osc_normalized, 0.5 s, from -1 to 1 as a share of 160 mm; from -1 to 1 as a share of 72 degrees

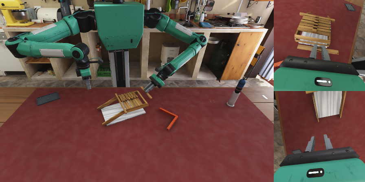R 444 -261 217, -1 0 -100, 99 17 -1, 32. L 422 110 101, 16 -80 -58, -98 -18 -1, 17. Base. Camera 1194 -164 700, -77 21 -60, 25 97 1

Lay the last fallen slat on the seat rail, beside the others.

[0.000, 0.000, 0.000, 0.000, 0.000, 0.000, 0.42, 0.200, -0.266, 0.119, 0.006, 0.000, -0.008, 0.86, 0.000, 0.000, 0.000]
